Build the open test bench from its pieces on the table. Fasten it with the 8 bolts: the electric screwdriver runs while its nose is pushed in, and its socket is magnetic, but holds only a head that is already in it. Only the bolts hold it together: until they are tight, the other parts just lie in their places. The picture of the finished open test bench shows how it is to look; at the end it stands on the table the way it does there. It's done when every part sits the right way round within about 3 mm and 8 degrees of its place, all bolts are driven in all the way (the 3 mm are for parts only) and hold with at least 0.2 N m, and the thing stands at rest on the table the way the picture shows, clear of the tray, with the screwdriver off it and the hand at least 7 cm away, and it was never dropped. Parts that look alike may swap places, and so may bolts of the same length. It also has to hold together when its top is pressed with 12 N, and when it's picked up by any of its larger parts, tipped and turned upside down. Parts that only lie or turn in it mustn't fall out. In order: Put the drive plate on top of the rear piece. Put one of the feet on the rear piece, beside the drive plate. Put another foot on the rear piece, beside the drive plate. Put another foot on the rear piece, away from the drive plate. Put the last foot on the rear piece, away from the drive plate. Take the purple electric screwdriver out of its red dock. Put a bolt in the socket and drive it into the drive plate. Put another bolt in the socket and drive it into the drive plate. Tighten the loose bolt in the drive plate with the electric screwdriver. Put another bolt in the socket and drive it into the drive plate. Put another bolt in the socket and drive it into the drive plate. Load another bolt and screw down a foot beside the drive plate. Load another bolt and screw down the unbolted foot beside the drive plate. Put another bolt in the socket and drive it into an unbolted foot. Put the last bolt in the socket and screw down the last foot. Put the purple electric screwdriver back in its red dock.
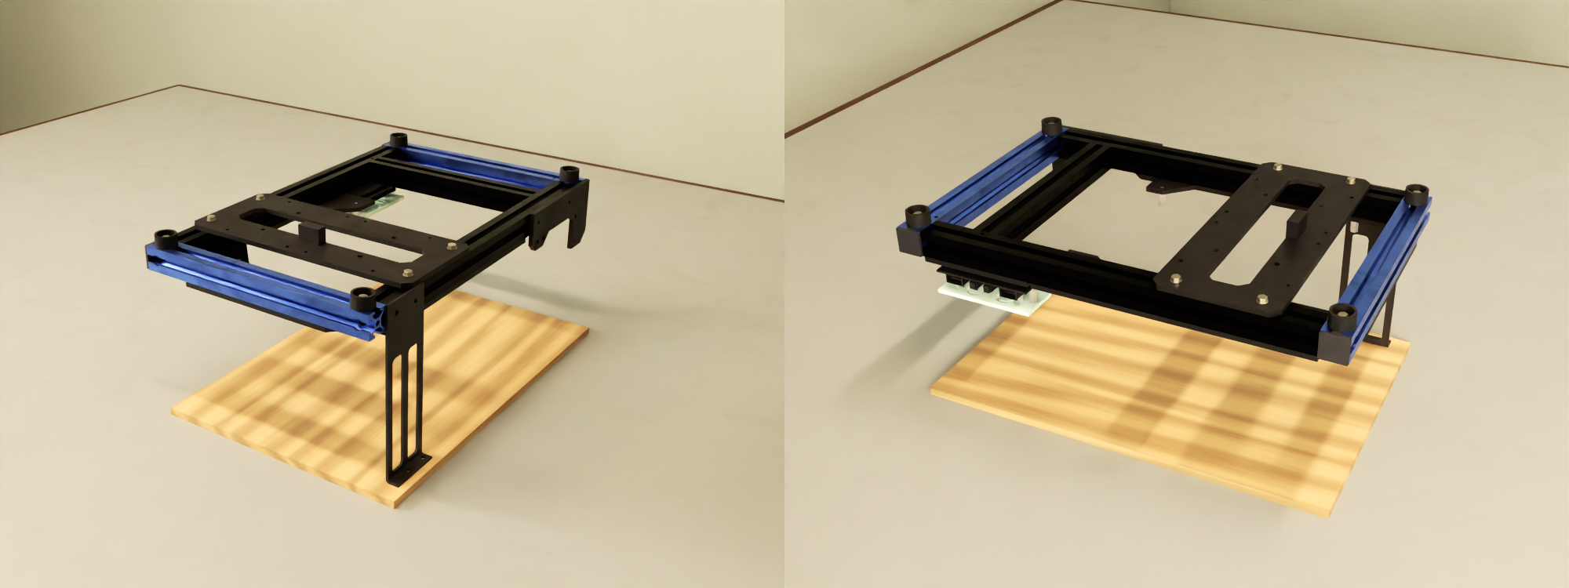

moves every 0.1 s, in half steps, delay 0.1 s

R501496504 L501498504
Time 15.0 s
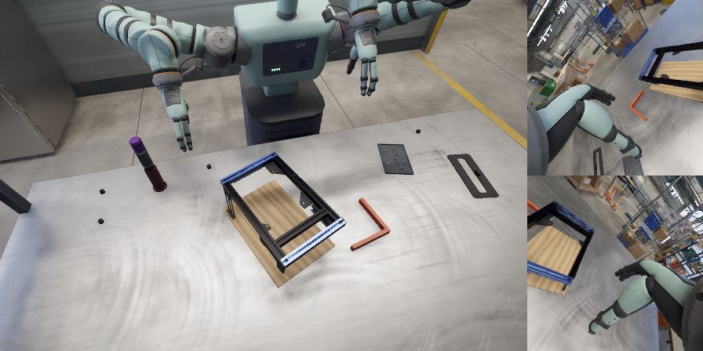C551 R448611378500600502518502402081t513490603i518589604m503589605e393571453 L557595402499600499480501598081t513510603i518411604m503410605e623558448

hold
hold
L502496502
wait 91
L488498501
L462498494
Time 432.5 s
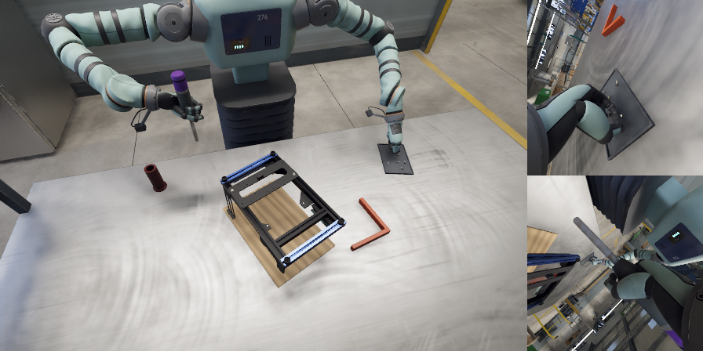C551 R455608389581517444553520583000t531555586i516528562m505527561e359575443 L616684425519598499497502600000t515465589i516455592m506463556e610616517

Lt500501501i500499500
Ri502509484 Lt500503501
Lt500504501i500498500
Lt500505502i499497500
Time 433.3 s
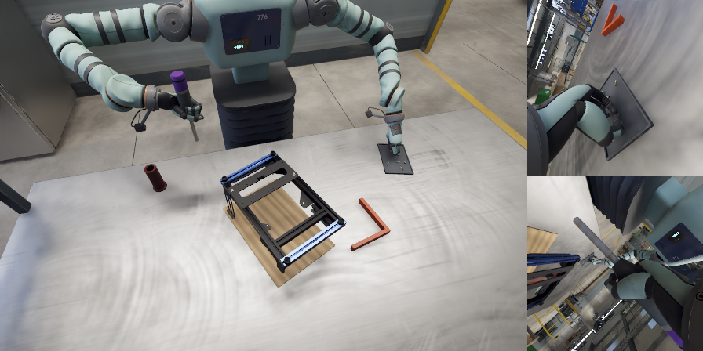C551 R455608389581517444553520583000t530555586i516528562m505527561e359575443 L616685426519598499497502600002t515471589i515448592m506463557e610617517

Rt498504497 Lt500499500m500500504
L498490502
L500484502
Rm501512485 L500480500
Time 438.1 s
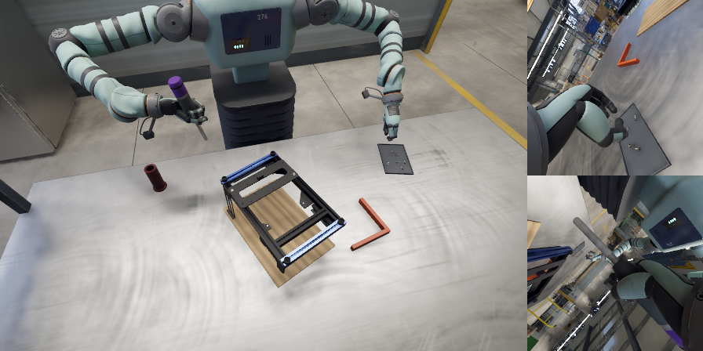C551 R457609386581511443558499582000t531555585i516528562m504527561e359585441 L602661420510598485503515599006t515473591i515448592m506463562e613608520

R512500489518506480500 L426452471479510515500
R510500490518506478500 L424458472477512515500
R510500492518506478500 L422458472477512515500
R512502491518506480500m501512485 L420460471477512515500
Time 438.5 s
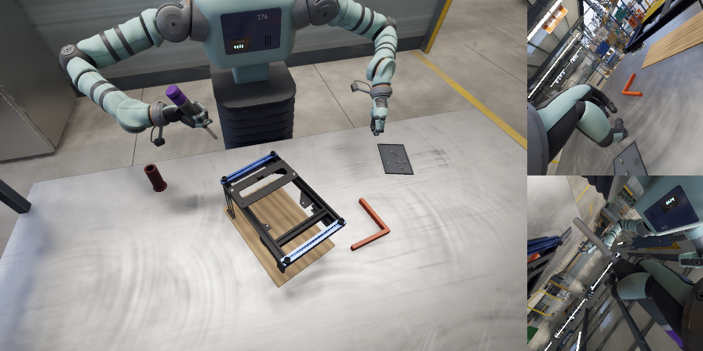C551 R460610383580506440560478577000t531555585i516528562m504527561e361596440 L585650413498595470508530595006t515473591i515448592m506463562e612614517

R512504489518508480500 L420466471477512517500
R512504489518508480500 L419468469477512517500
R512504489518506480500 L419468469475512516500
R512506489518506478500 L418472471475512516500
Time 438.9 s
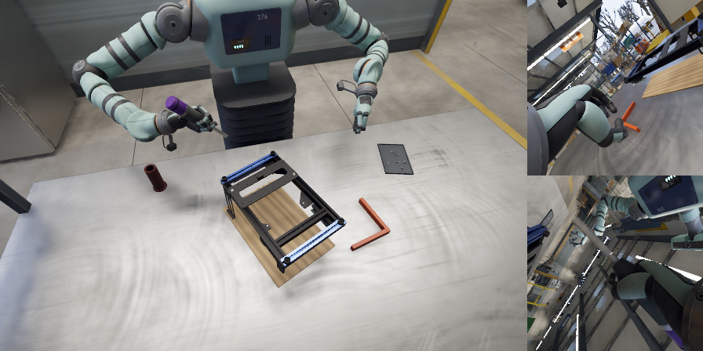C551 R462612380577501437559461571000t531555585i516528562m505527561e364607440 L569644406485589457511545589006t515473591i515448592m506463562e606626511

R512506489518508478500 L416476472475512518500
R512506489518508480500m500512485 L415478470475514518500
R512508489518506480500i502509483 L415480470475514516500
R512510489518506480500 L417484469475512516500
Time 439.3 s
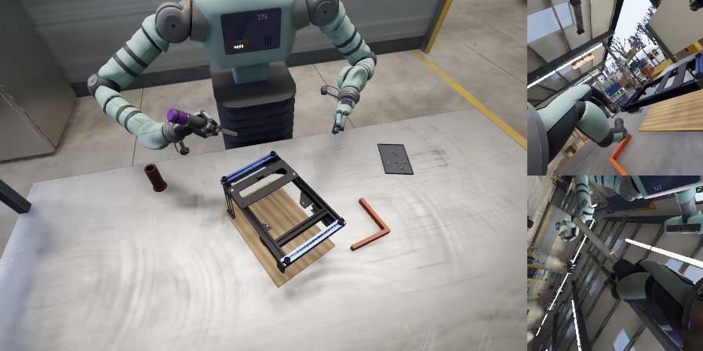C551 R465615377574496432552440560000t531555585i516528562m505527561e369618442 L547637398469575442512564576006t515473591i515447592m506463562e596639503

R512508491518506480500e526542506 L417486469477512515500
R512510491516506480500 L415488470477512517500
R512510491516506480500 L413490470475512518500
R515510495515506484500 L413492468475512516500
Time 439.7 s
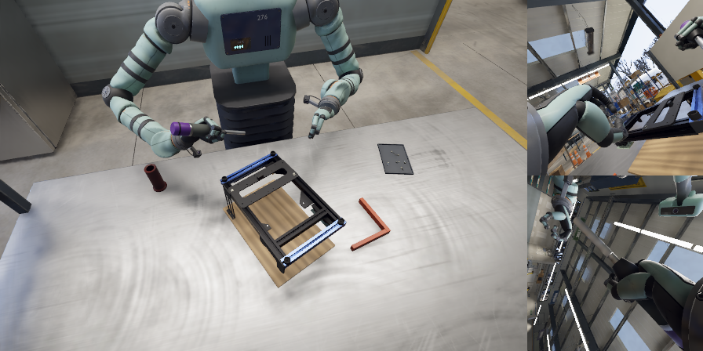C551 R467618374571494429544426551000t531555585i516528562m505527561e376628443 L530634391456561434511576564006t515473591i515447592m506463562e582649494

R516510500513506487500 L416496465475512516500
R517508504510504490500 L421496467477512515500
R517506504507502494500 L426498470480510513500
R516504507503502497500m499512485 L437496473486508509500
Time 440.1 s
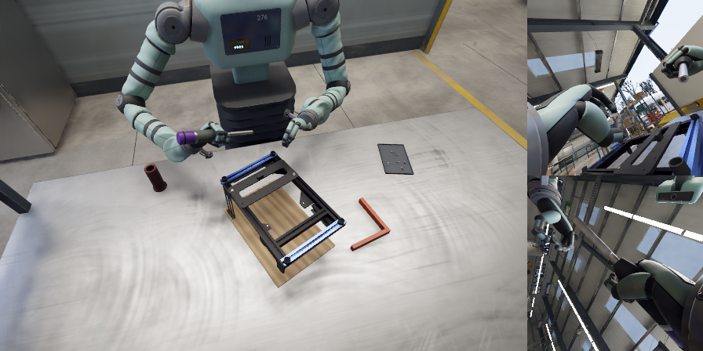C551 R471621373566492426535415540000t531555585i516528562m505527561e382636446 L508632381442540429505589546006t515473591i515447592m506463562e570653484

R512502508 L450492478491504506500
R510500508 L468490487497502503500
R508498508 L482492494
Rt497504498 L493494497
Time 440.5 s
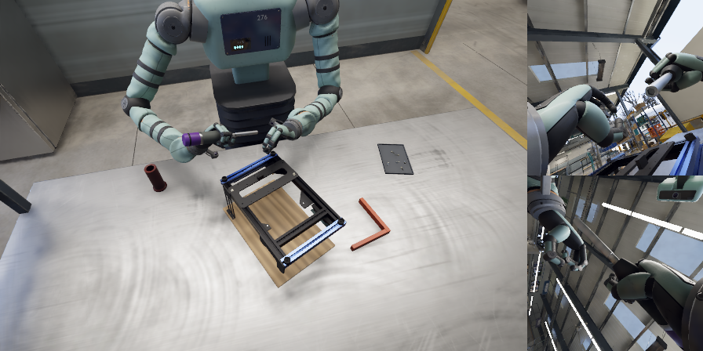C551 R473623374566492425534414539000t531555585i516528562m504527561e385638447 L496631376438532428502592539006t515473591i515447592m506463562e561654477

R503496503m500512485
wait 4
Rt498504498
Rm501512485
Ri502509484
hold
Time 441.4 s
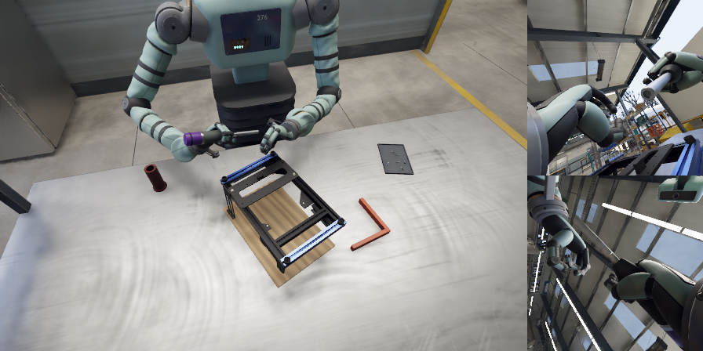C551 R474623374566492425534414539000t531555586i516528562m505527561e385639447 L495631375438532429502592539006t515473591i515447592m506463562e560654476

hold
hold
hold
hold
Rm500512485
hold
hold
hold
hold
Rt498504497m499512485
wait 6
Rm500512485
hold
hold
Rt498504499
hold
Rm501512485
hold
hold
L510496506502498500500
Rt498504497 L523496511506496501500
L543496517512492499500
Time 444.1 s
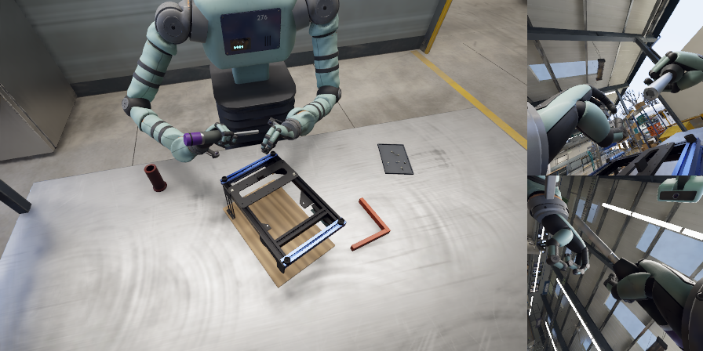C551 R474623374566492425534414539000t531554586i516528562m505527561e385639447 L496631376439533428501591541006t515473591i515447592m506463562e560654477

L563496523518488498500
Rm500512485 L578498528520486498500
L586500528522486497500
L588500527524486499500
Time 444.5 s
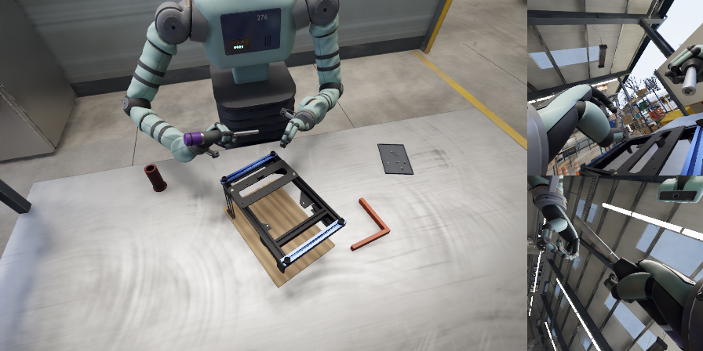C551 R474623374566492425534414539000t531555585i516528562m505527561e385639447 L511631381445544429499585553006t515473591i515447592m506463562e564655485

Rm499512485 L589504529524484499500
L589506529524484497500
L589508529526484496500
L588510527526484496500
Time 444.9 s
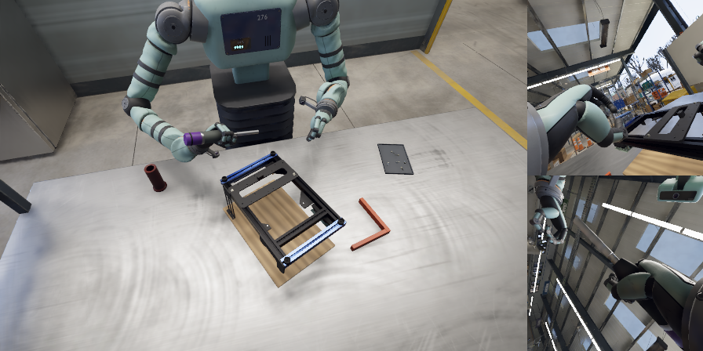C551 R474623374566492425534414539000t531555585i516528562m504527561e385639447 L531633387454558433493573568006t515473591i515447592m506463562e572653494

L586510528524484497500
L587514530524484497500
L586516528524484497500
L584518526524484497500
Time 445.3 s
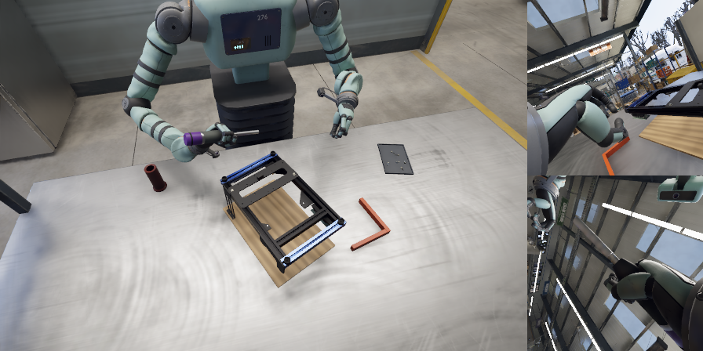C551 R474623374566492425534414539000t531555585i516528562m504527561e385639447 L551637393463571440486560579006t515473591i515447592m506463562e581649501

L584520526526484496500
Rm500512486 L583522524526484496500e533474521
Rt497504497 L583524524524484497500
L583526524524484497500
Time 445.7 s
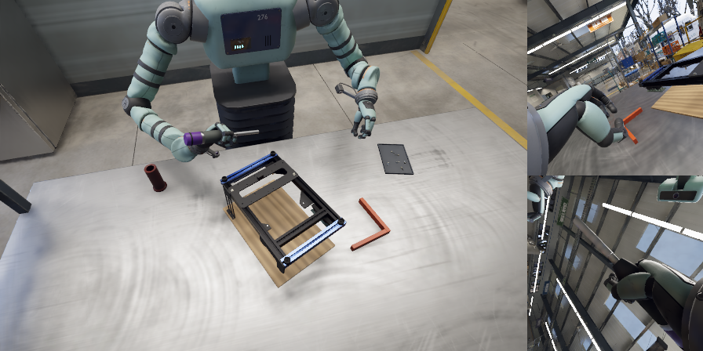C551 R474623374566492425534414539000t531555585i516528562m504527561e385639447 L569643399471582451478544587006t515473591i515447592m506463562e590643507

Rm501512485 L581528523524484497500
L579530523524486497500
L579532525524486497500
Rt498504499 L579534525521486495500
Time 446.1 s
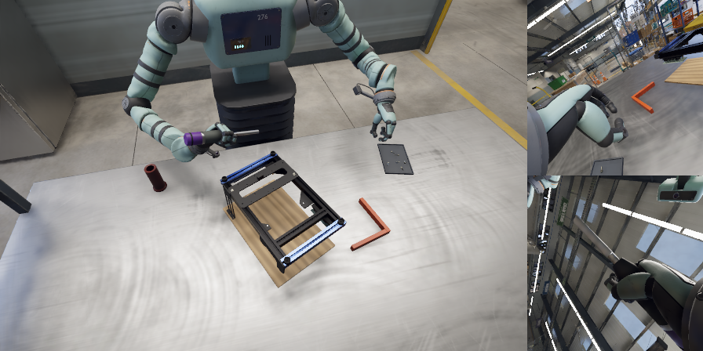C551 R474623374566492425534414539000t530555584i516528562m505527561e385639447 L588650405478591464469529591006t515473591i515447592m506463562e598636511

L579536523521486495500
L574542520522486497500
Rm500512485 L570548519520486498500e509492494
L566552520520488496500
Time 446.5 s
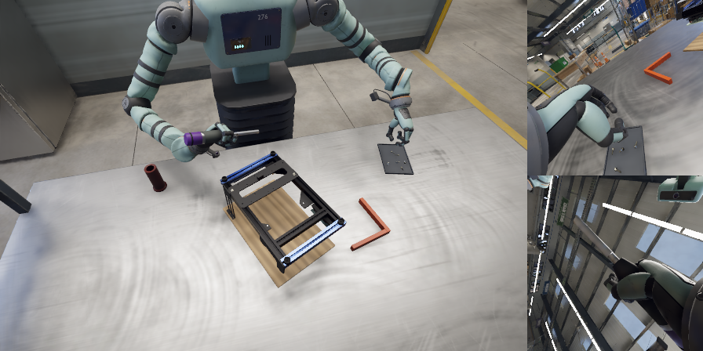C551 R474623374566492425534414539000t531555586i516528562m505527561e385639447 L605660410483596477460514590006t515473591i515447592m506463562e603630513

L560558519518490496500
Rm499512485 L549562518514490497500
L538564514512492497500
L527552510510494498500
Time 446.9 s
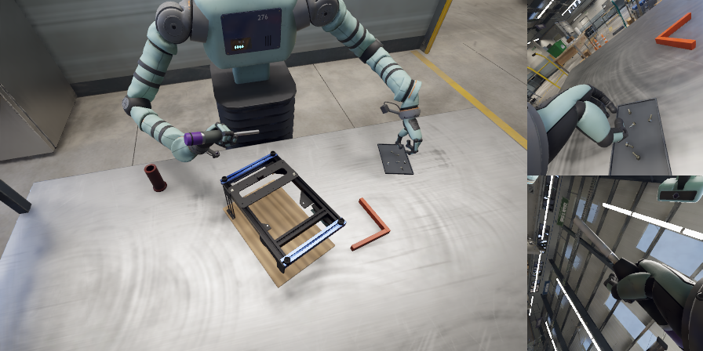C551 R474623374566492425534414539000t531555586i516528562m504527561e385639447 L618674414486598488453504588006t515473591i515447592m506463562e603630512

L518536506506496499500
L509518504
hold
hold
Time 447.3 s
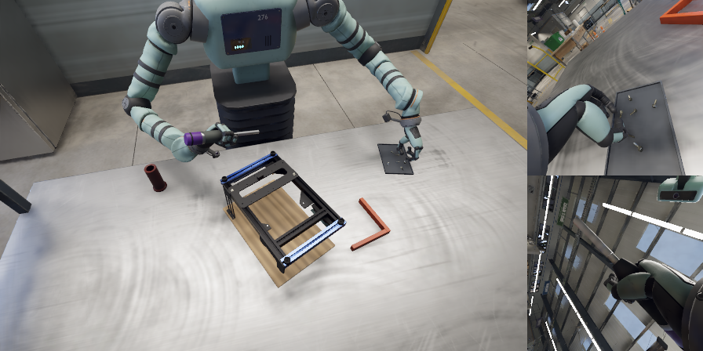C551 R474623374566492425534414539000t531555586i516528562m504527561e385639447 L621681415486599491451501587006t515473591i515447592m506463562e602632510

Rt498504497
hold
Rm500512485
hold
hold
hold
Rm501512485
hold
hold
hold
hold
hold
hold
Rm500512485
hold
hold
Rm499512485
hold
Rt497504498
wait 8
Rm501512486
hold
hold
hold
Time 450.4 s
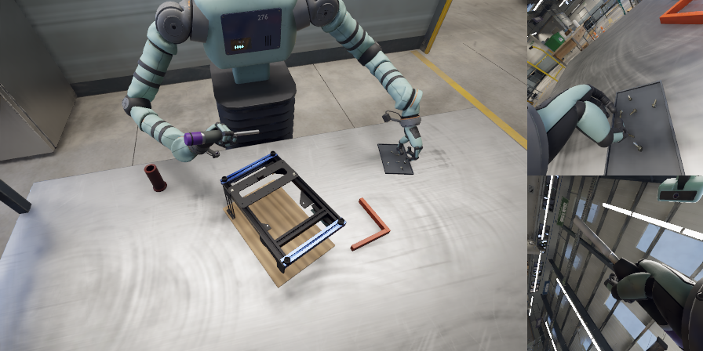C551 R474623374566492425534414539000t531555585i516528562m505527561e385639447 L621681415487599491451501587006t515473591i515447592m506463562e602632510

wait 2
Rt498503498
hold
Rm499512485
L498498500
L496500501
L494502499
Rt498504498 L491502498
L491502496
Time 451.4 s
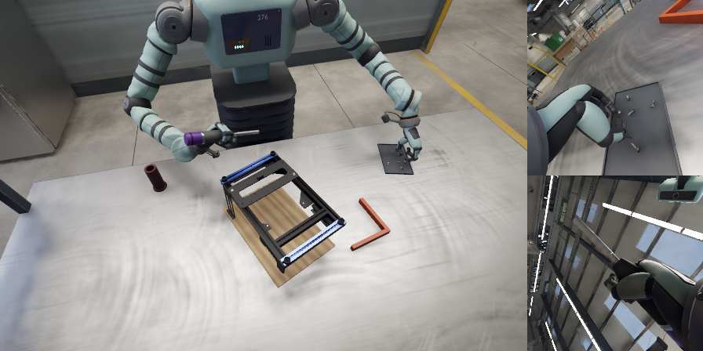C551 R474623374566492425534414539000t531555585i516528562m504527561e385639447 L621682414487599491451501587006t515473591i515447592m506463562e602632510

L491504496
L491504498500502500500
L491504498
L491504498
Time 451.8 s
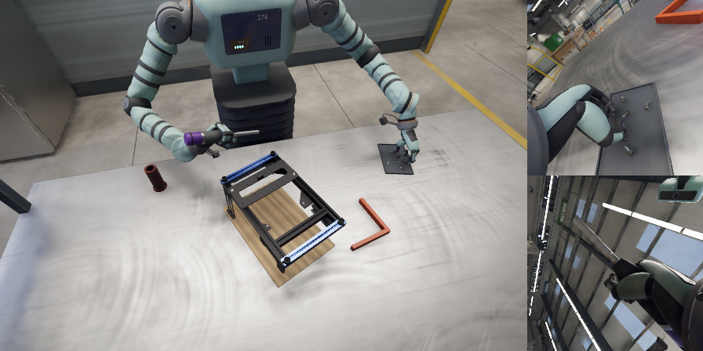C551 R474623374566492425534414539000t531555585i516528562m504527561e385639447 L619683413486599491452501588006t515473591i515447592m506463562e601633509

Rm501512485 L493504497
L493506497
L496506499
L498506502
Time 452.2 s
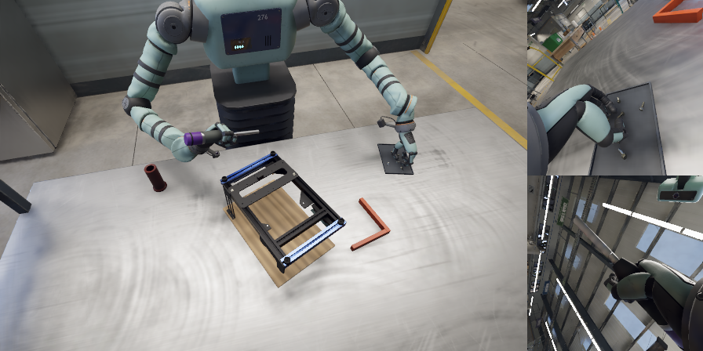C551 R474623374566492425534414539000t531555585i516528562m505527561e385639447 L617685412486599491452501588006t515473591i515447592m506463562e600634508

L498504502
L498504502
Rm500512485 L500496502
Rt498505498 L500496502
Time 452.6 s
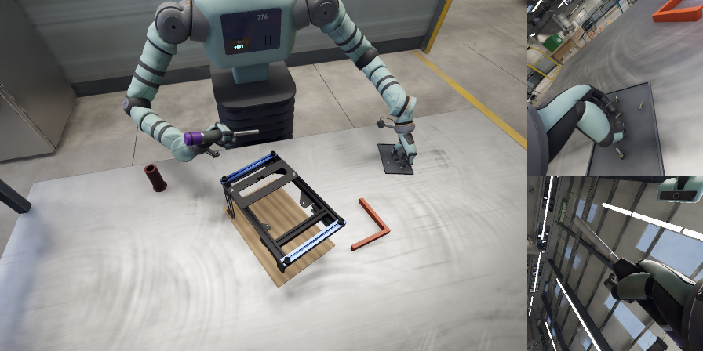C551 R474623374566492425534414539000t531555585i516528562m505527561e385639447 L617686412486599491452501588005t515473590i515448591m506463562e599635507

hold
hold
hold
Rm499512485
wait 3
Ri502509483
hold
hold
Rm500512485 Lt500499500i500502500
Rt498505496 L496500501
